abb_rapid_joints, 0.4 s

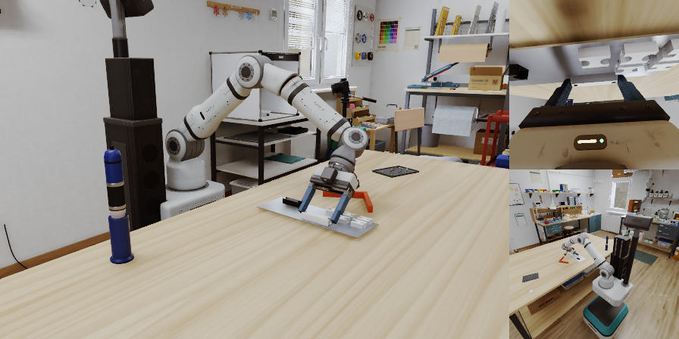R joints 85 45 81 -48 70 -58, -40 -623 787, -70 3 -71, -5 -100 0, 87. Torso joints 306. Base. Camera -865 -1097 1147, 74 62 -25, 64 -77 0
MoveAbsJ [84.9,45.1,80.7,-47.8,70.3,-58.4], vmax, fine, tool0;
g_MoveTo 86.6;
Set_torso [305.7];
Set_base [0.0,0.0,0.0];

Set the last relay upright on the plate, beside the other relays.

MoveAbsJ [84.9,44.3,80.5,-47.5,70.9,-59.1], vmax, fine, tool0;
g_MoveTo 95.5;
Set_base [-0.2,0.0,0.0];
